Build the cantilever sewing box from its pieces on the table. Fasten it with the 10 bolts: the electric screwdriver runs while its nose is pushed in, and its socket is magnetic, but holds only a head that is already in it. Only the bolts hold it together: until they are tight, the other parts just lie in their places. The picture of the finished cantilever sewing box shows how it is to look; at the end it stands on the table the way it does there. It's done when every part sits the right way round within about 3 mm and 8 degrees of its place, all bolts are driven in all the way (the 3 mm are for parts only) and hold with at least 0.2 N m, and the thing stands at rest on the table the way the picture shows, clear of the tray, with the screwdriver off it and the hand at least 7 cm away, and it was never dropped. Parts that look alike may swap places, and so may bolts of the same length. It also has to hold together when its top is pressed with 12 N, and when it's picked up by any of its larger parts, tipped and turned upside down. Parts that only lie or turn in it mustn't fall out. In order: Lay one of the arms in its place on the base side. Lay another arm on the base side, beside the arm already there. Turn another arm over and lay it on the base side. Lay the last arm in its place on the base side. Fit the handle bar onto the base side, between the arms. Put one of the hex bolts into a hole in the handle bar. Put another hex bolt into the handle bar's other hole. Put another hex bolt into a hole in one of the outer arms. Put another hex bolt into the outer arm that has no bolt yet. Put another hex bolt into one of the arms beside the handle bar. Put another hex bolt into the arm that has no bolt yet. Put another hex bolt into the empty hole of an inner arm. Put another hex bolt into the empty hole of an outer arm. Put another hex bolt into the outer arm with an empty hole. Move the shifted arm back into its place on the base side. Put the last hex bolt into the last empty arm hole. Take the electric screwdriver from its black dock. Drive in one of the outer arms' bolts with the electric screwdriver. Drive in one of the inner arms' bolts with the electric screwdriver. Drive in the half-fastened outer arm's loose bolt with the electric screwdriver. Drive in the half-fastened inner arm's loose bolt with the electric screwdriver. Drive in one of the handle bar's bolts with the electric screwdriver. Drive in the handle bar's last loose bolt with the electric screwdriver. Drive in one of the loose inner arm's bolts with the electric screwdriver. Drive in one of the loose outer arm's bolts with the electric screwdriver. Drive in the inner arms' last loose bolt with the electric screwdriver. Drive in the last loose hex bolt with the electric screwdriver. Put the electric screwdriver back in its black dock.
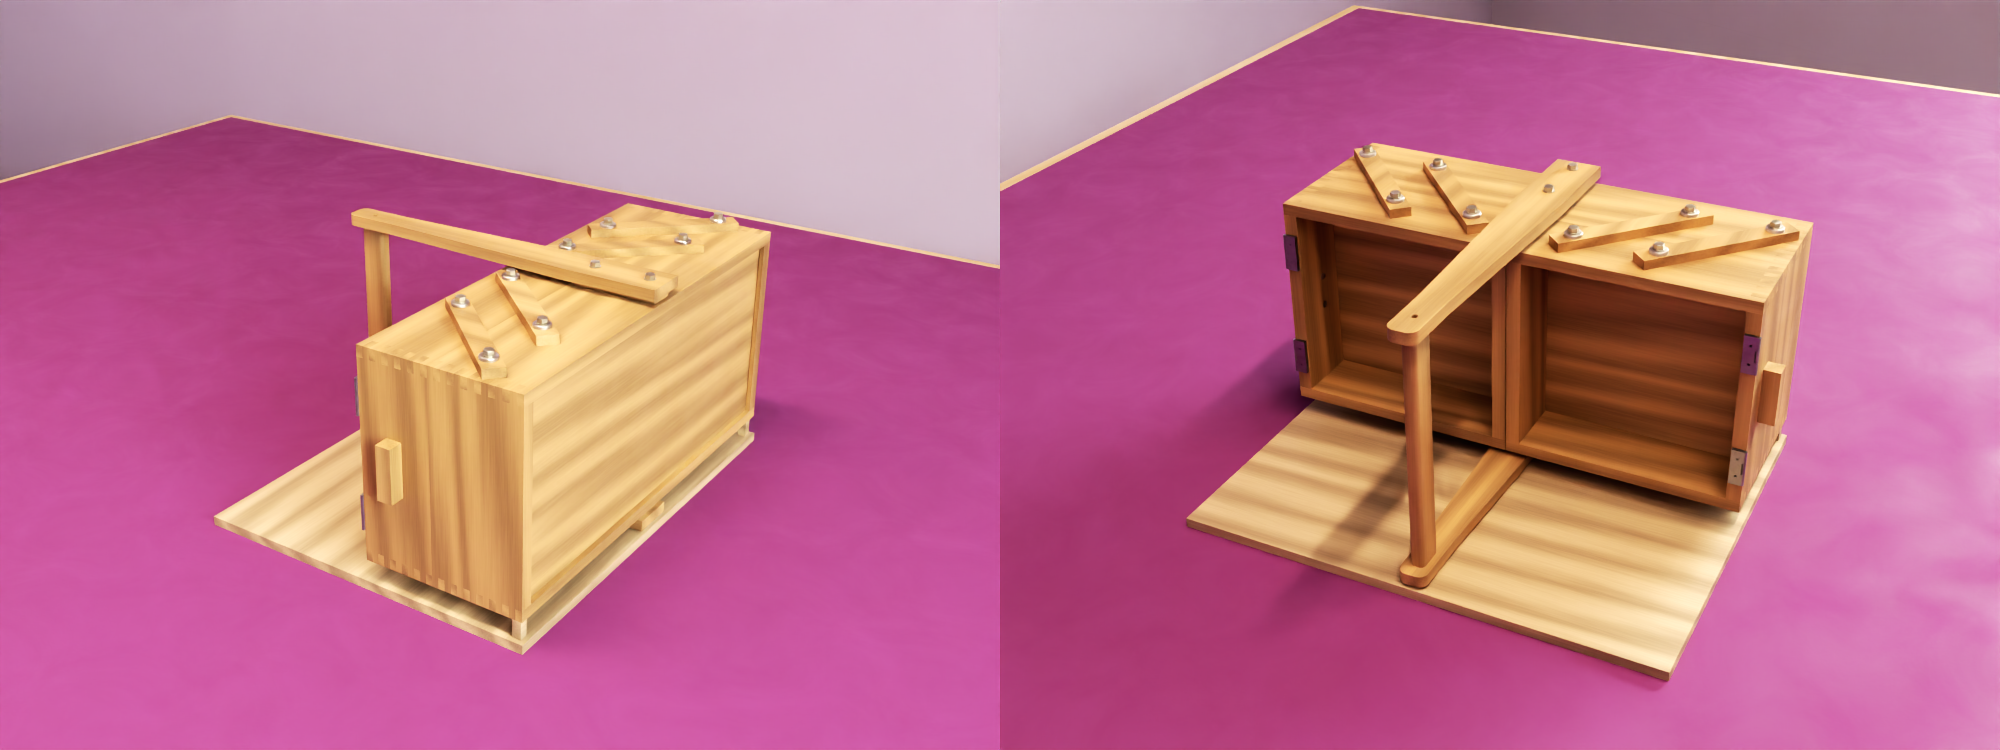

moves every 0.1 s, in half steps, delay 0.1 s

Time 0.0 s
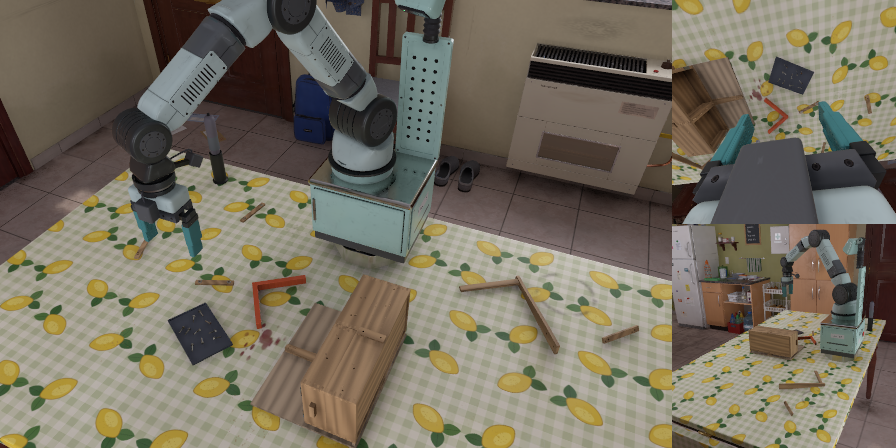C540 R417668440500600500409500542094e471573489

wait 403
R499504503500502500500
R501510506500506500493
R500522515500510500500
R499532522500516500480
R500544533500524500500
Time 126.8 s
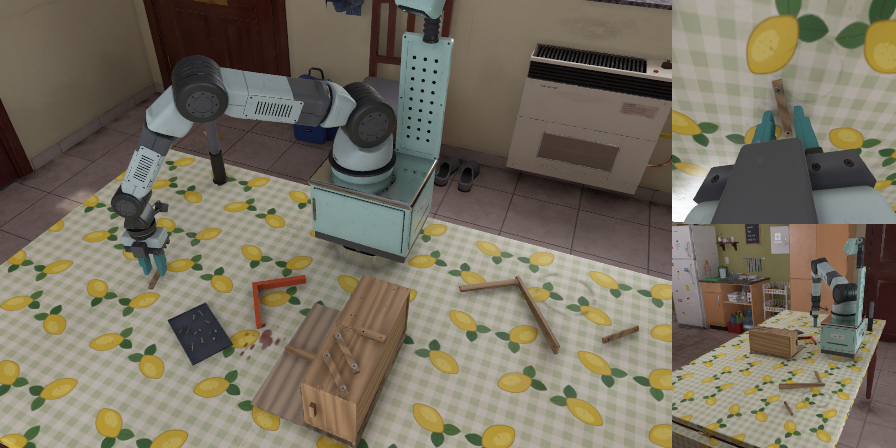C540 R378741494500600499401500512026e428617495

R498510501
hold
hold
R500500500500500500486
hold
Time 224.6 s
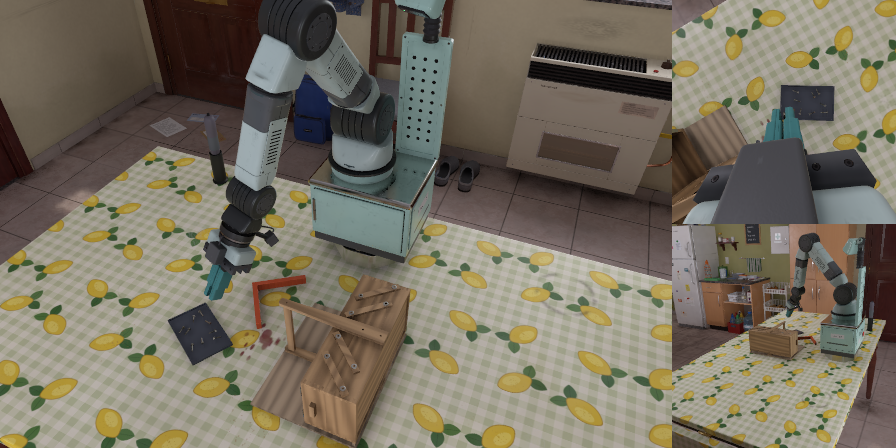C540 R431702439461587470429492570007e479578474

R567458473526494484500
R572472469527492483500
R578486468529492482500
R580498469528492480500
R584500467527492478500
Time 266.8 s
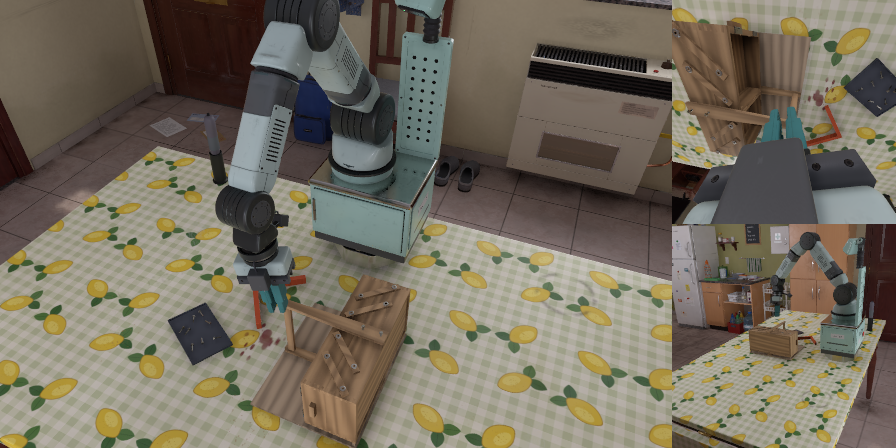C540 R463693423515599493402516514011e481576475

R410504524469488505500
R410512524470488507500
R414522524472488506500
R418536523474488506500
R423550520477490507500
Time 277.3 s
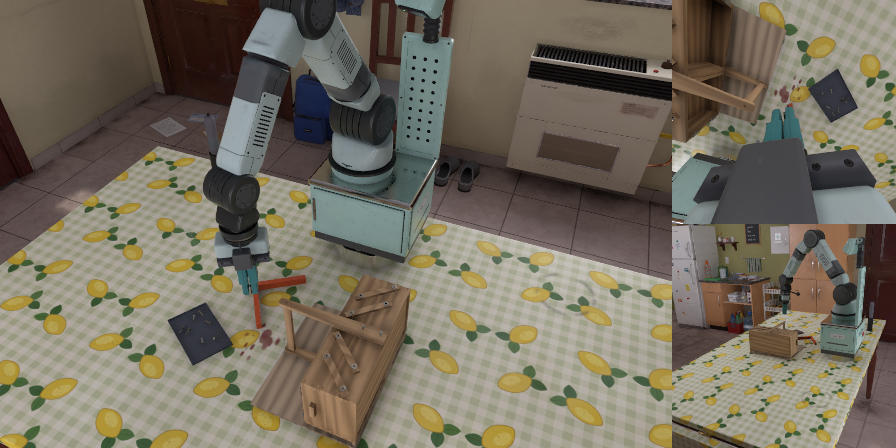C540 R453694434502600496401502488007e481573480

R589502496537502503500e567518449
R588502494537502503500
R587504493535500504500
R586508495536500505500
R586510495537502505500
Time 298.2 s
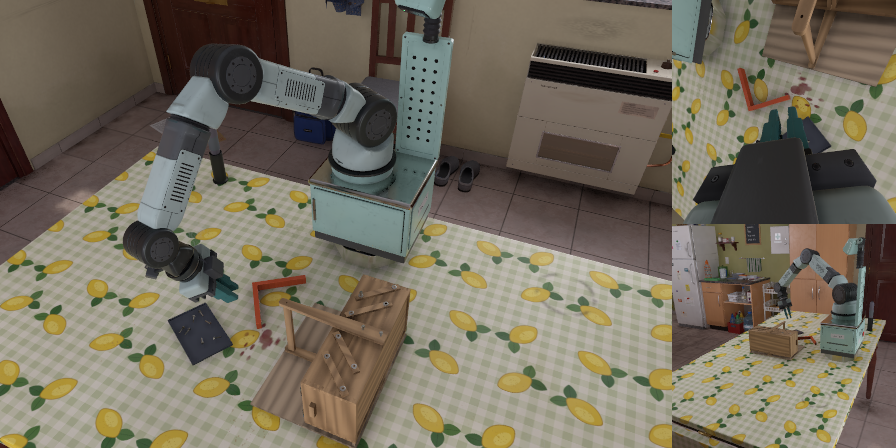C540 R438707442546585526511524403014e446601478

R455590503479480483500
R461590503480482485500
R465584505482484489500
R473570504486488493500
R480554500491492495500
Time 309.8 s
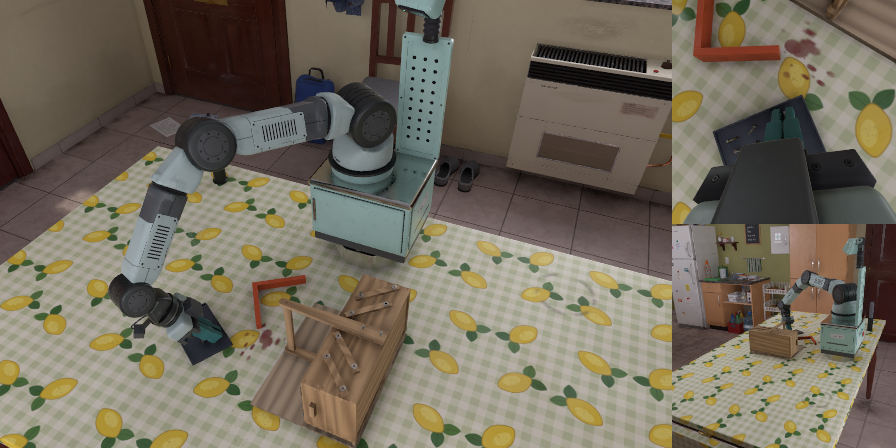C540 R425741443554582521536500407007e430638479

R506468495
R512452492498500505500
R520440491497500508500
R526428486496500511500
R530418479495500513500
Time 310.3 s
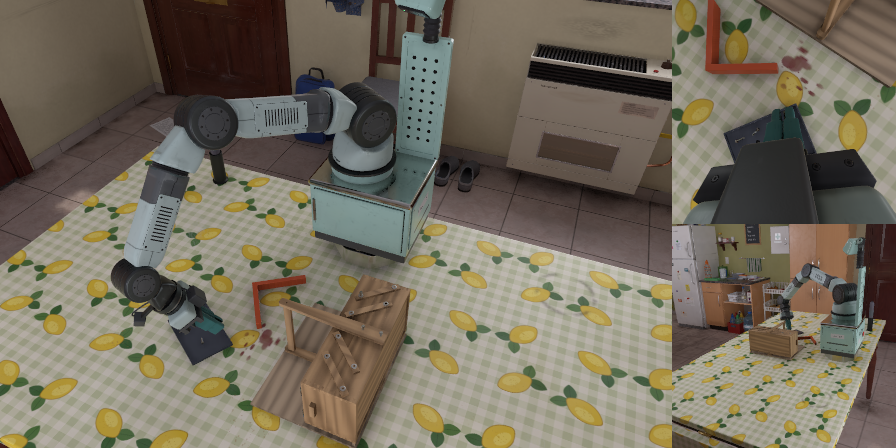C540 R428729441550585519536500407007e432626480

R535414475494500516500
R538416473494500516500
R541420470494500516500e556412498
R543422465493500519500
R546430461492500521500
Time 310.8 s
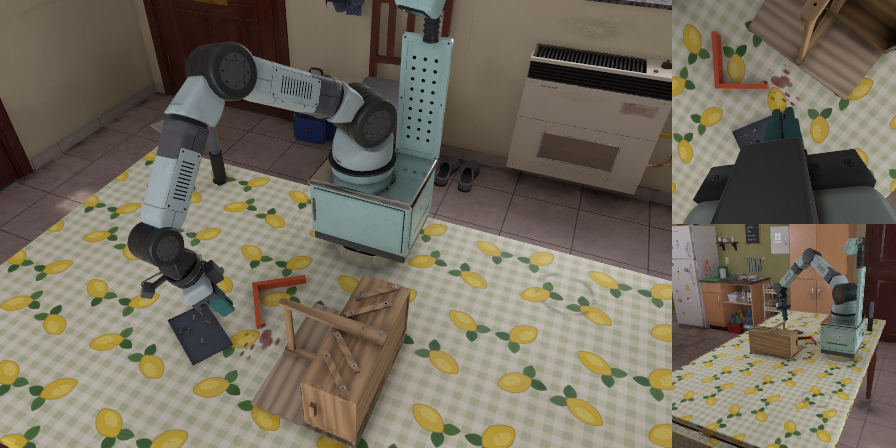C540 R438708434536592514536500407007e443602481

R549436459489500525500
R554450459490500527500
R565464454489500529500
R568480453488500532500
R569490450487500533500
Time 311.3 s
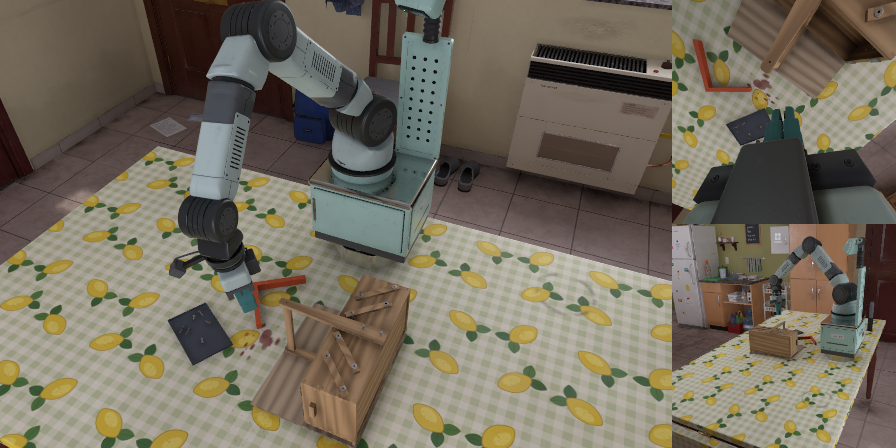C540 R453694423513599505536501407007e462584479

R572496447487500533500
R570500447488500532500
R572502447487500533500
R571502445487500535500
R572502447487500535500
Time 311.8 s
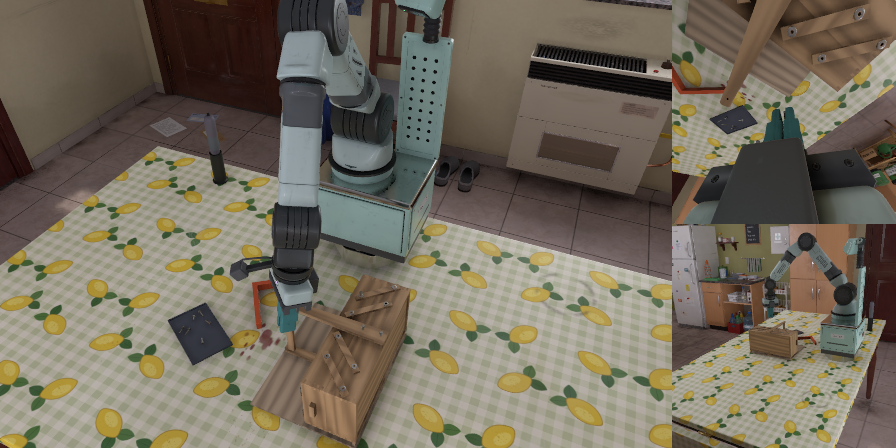C540 R470694411486599495535500406007e486578471

R570506447487500535500
R573508448485500534500
R574510446487502533500
R570510447487502533500
R563510451488500530500
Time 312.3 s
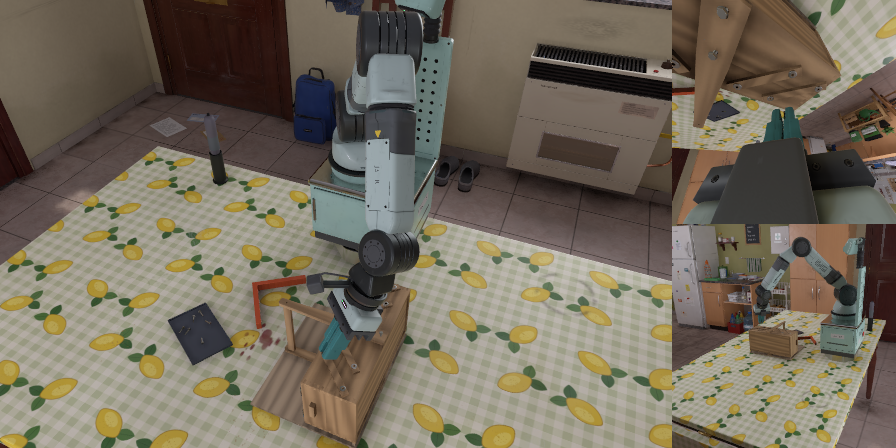C540 R491696395454587483535500406007e515583461

R549508459489500525500e582542482
R537506472493500519500
R526506484497500512500
R514506491
R503504496499500503500
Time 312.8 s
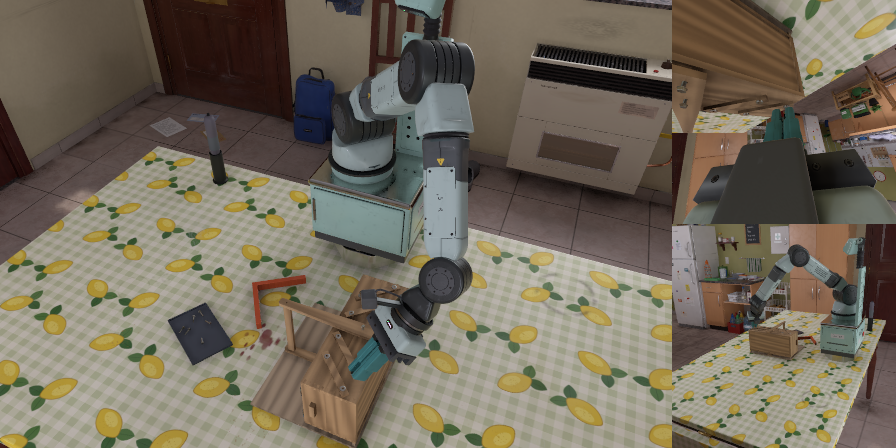C540 R501698387439576478535500406007e534593456

hold
hold
R500500500
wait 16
R495502498
R487506495
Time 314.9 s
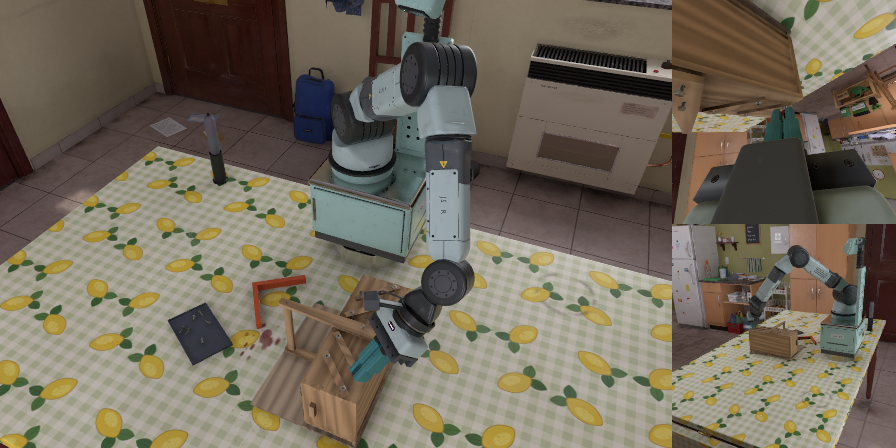C540 R501698387439576478535500406007e535594456

R479508492499500498500
R476510491
R481510493
R489508494
R496504497
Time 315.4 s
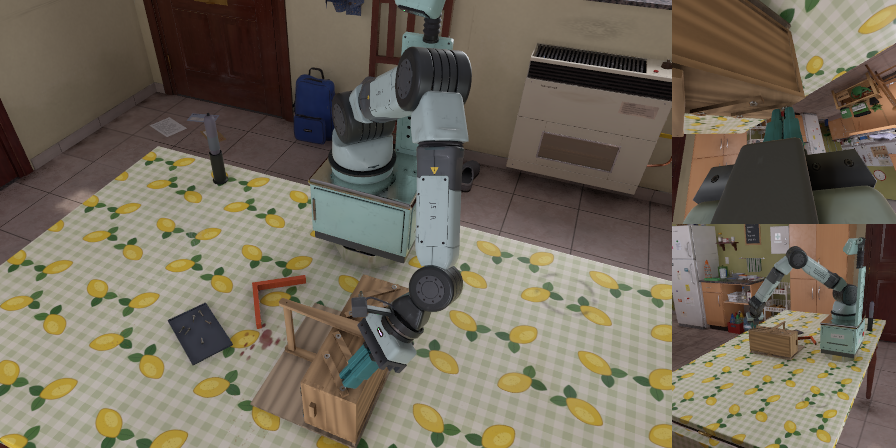C540 R497700385440576477535500406007e533595454

R499504498
hold
R503502501
R501504502
R498504501
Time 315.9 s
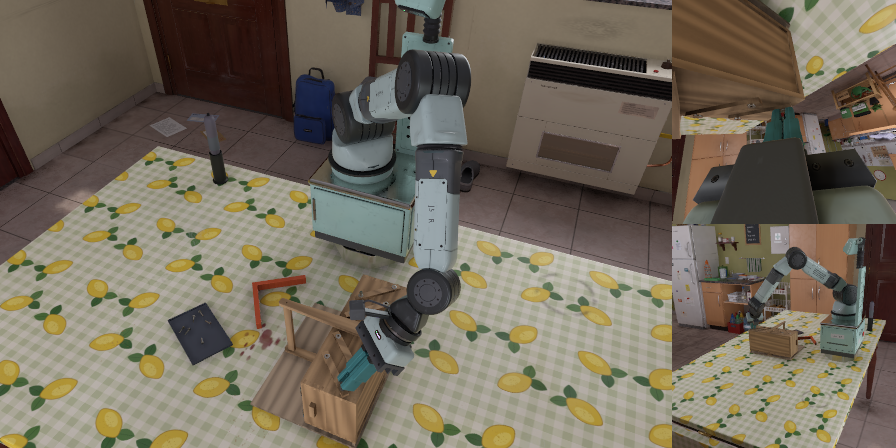C540 R496701385440576477535500406007e533596453

R497502499
R501500497
hold
R502502499
R500504500
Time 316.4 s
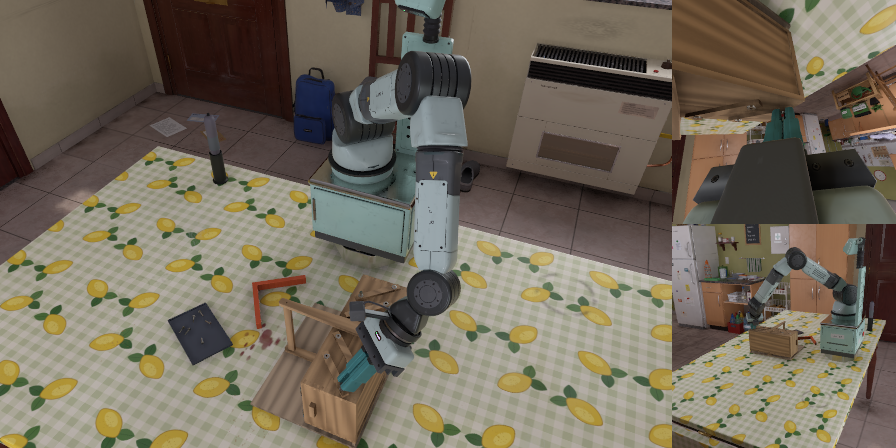C540 R496702385439576477535500406007e533596453

R500502500
hold
hold
R500500500502500499514
R500500500502500499507
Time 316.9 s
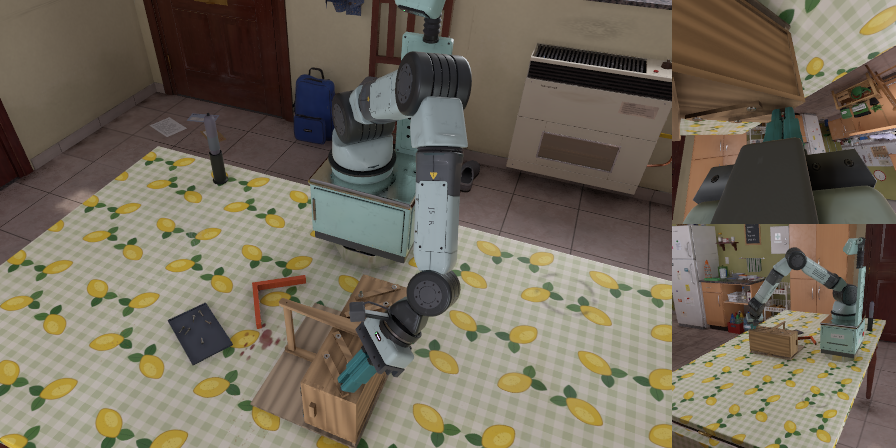C540 R496702385440576477535500406007e533597453

R500500500500500500500
hold
hold
hold
hold
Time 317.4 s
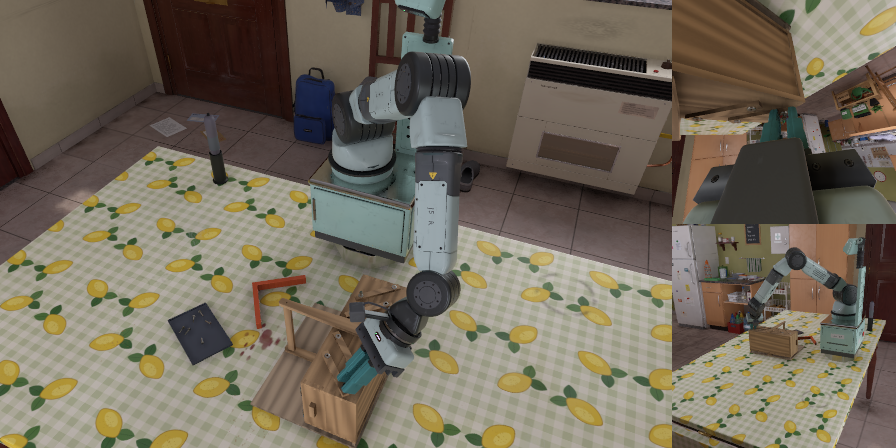C540 R496702385440577478535500406014e532597453

hold
hold
hold
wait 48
R500496500
R500492500
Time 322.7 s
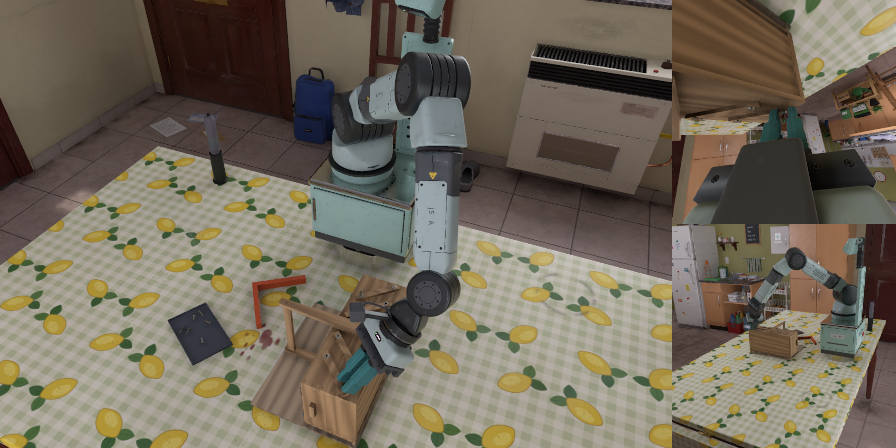C540 R496702385440577478535500406014e532597453

R495484504497502499500
R489476510496504495500
R481462516492508493500
R471452522489512490500
R461442529482516486500
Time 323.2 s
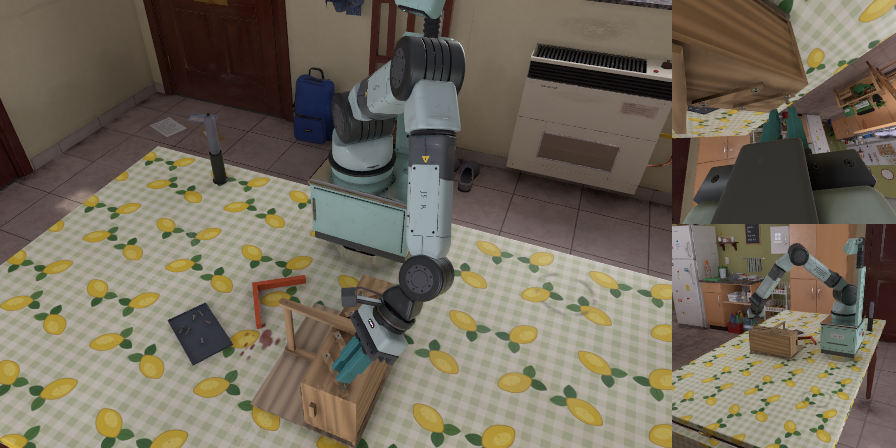C540 R493695387442578477531495405014e530592456

R451434536479520483503
R447430542477522480500
R449432542479522479500
R445432543479524479496
R446436545479524479495
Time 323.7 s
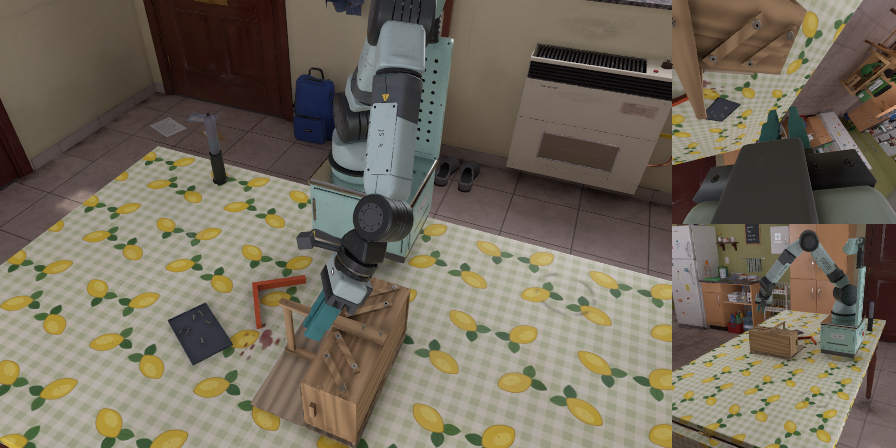C540 R482680396449581472513475404017e521575471

R448448544480522481500
R445456543479522479500
R447468542481524478500
R448480540483524477500
R449490542483524477500
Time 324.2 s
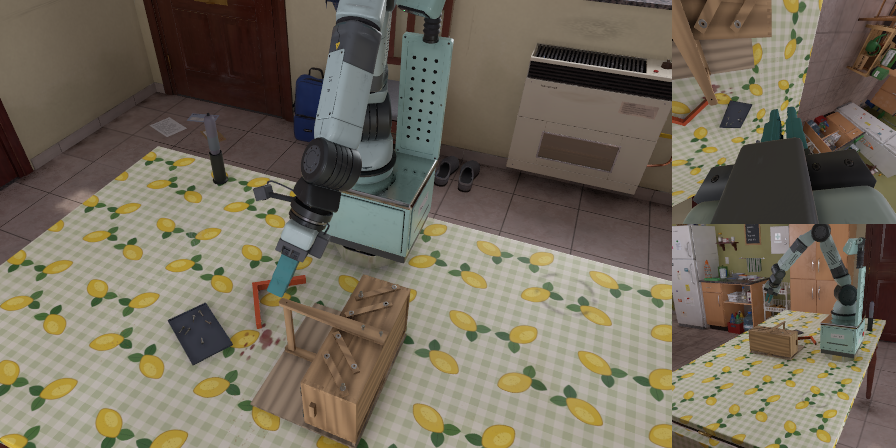C540 R468666407459584466486457411012e509564488

R449494542483524477500
R449498542485524476500
R447500542484524474503
R449502542485524476500
R446500545485526476500
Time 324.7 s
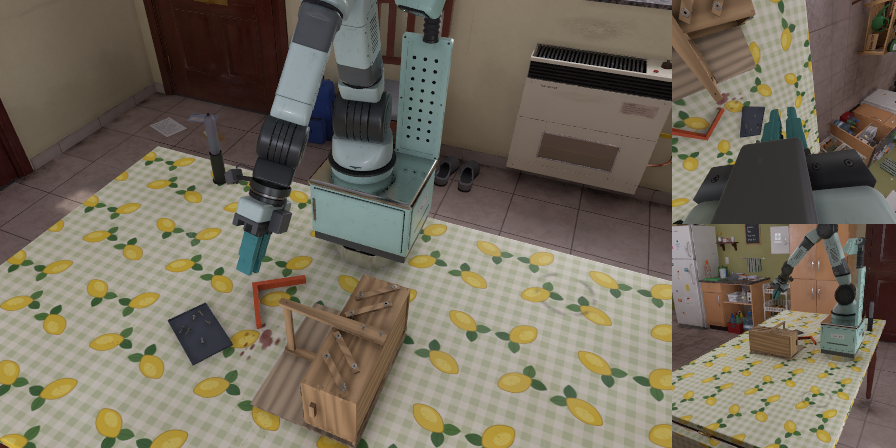C540 R453665419471587460455450426012e500561497

R447500542486524475496
R447502542486524474500
R443508544487524473500
R443514544487524473506
R447524542488524475500
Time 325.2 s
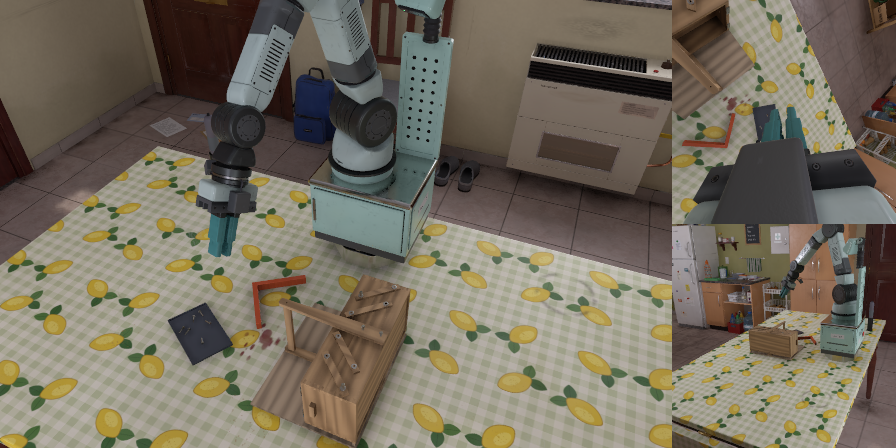C540 R439666431481587454429456445011e487561507

R450536543488524475500
R454552539491522476500
R457566535492520477500
R459580535493518479500e404546521
R462586531493518481500
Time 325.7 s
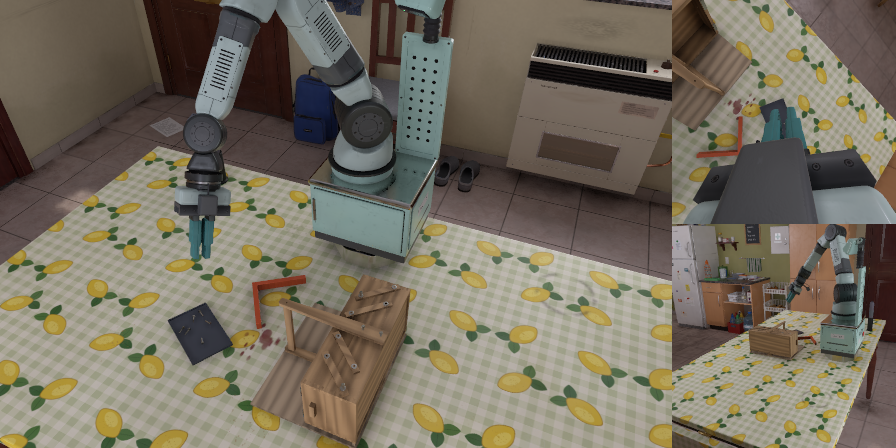C540 R427679441491586449412469465011e468567513

R463594530495516480500
R467594529496516482500
R469594528497514484500
R469596528494514483500
R469598528494514483500
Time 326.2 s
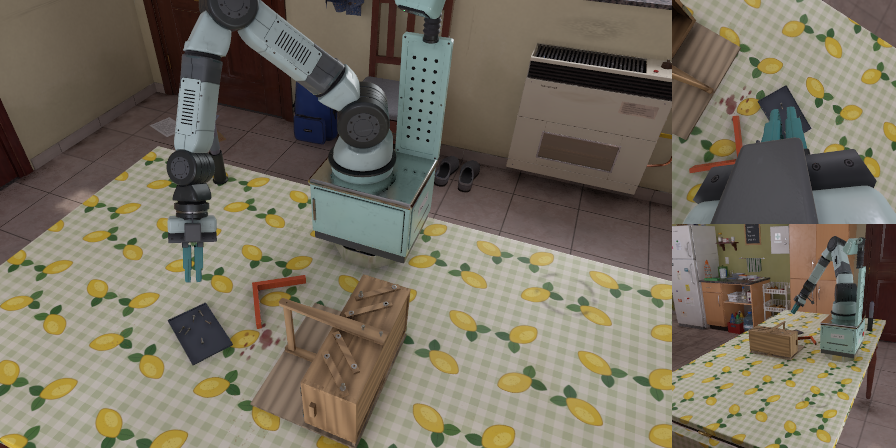C540 R417704448498584446404484479011e442585521

R468598526497514484500
R471592522498512486500
R475586518499512487500
R481574516498510490500
R486560513498506492500
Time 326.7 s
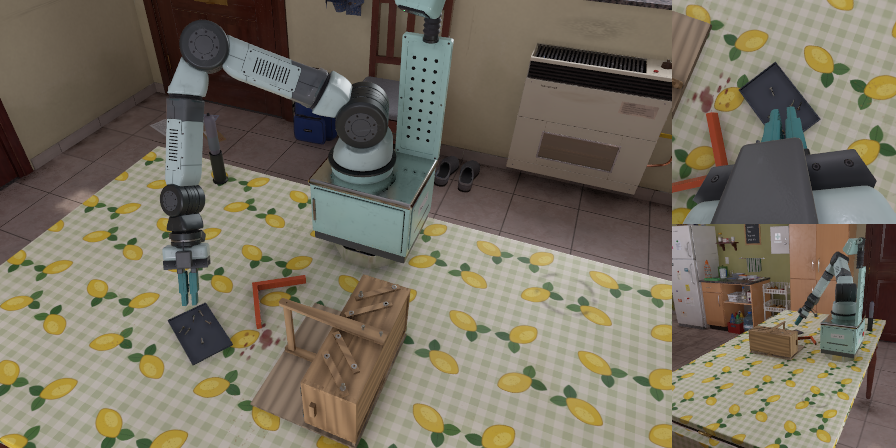C540 R410728454503582444401497490011e426610529

R489542510500504496500
R495524503499502498500
R498510501
hold
hold
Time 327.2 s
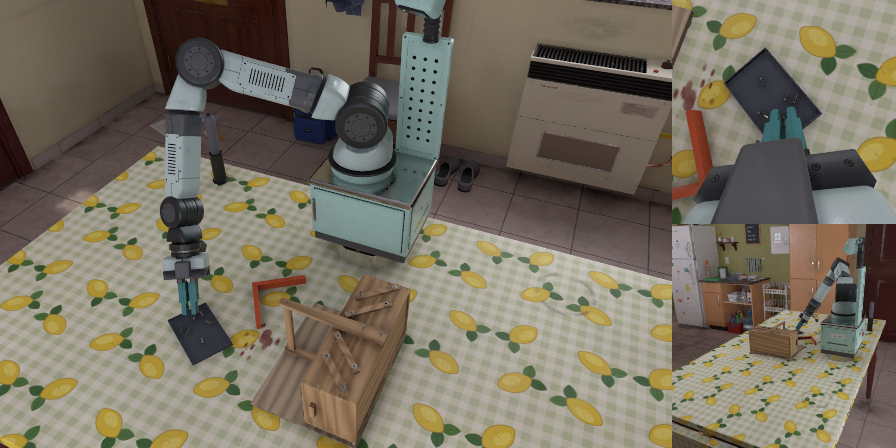C540 R408736456504582443400500493011e422620531

hold
R500500500
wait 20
R502506499
R501512497500498500500
R501518497500496500500
R502522499500496500500
R501518502
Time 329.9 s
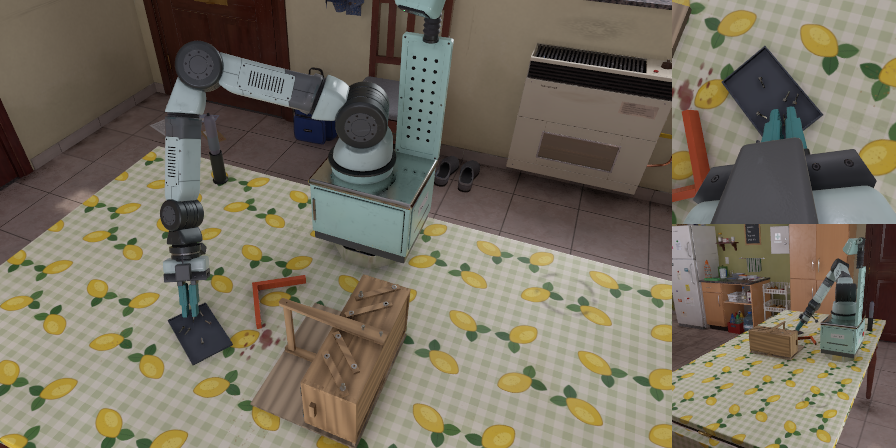C540 R408738455505582443400500492011e421622530

R499510503
hold
hold
R500502500500500500490
hold
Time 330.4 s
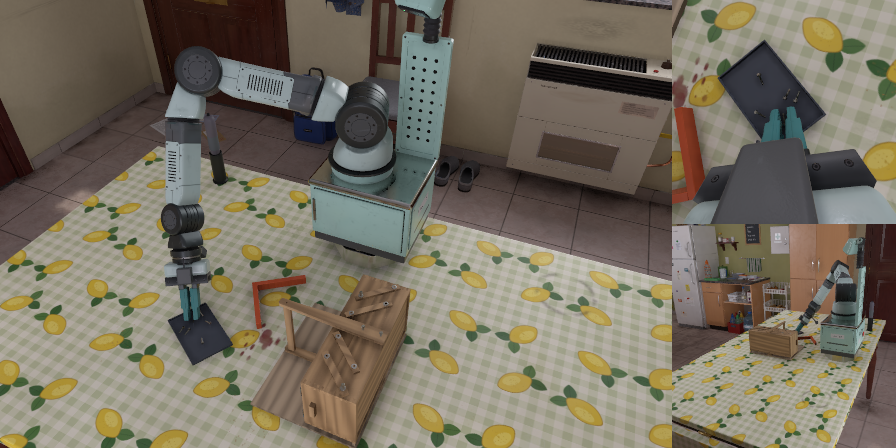C540 R408741456505582443400500491011e420624530

hold
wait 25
R502498499
R501492497502500499500
R506484495503502496500
R513478494504504494500
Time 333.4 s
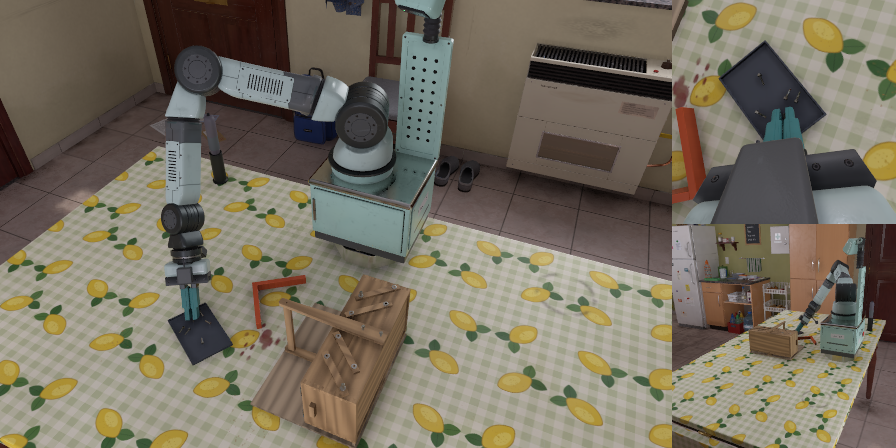C540 R409740455506582443400500491006e421623530

R522472490508508489500
R534468482511510486500
R542468476516514482500e532436412
R550472470519518478500
R555472466520518477500
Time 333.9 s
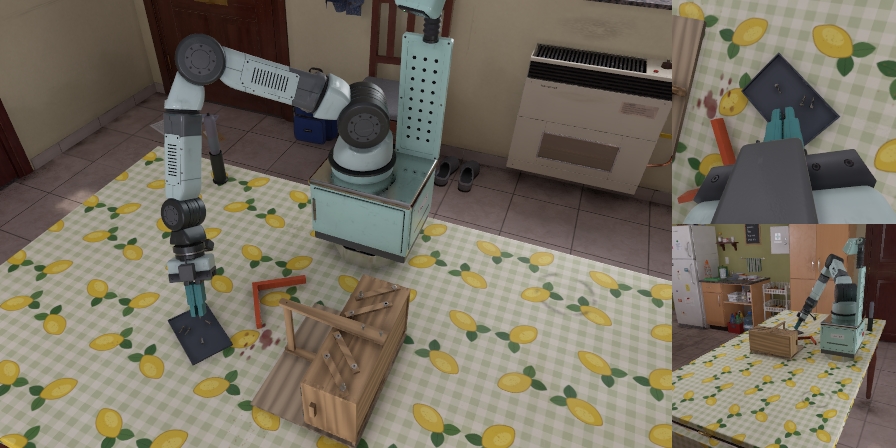C540 R416733452510586449401511499006e425611517

R555472466520518477500
R556472465523520478500
R555472466523520478500
R555472466521520479500
R554470468522522481500
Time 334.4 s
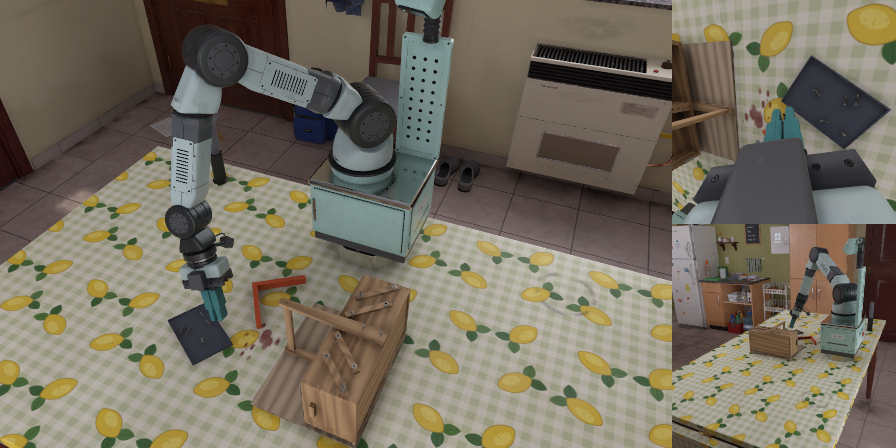C540 R430726443520591464407529521006e440598490

R553472471525522482500
R556472469525520482500
R558474469525520482500
R562472467525522482500
R559472466526522484500
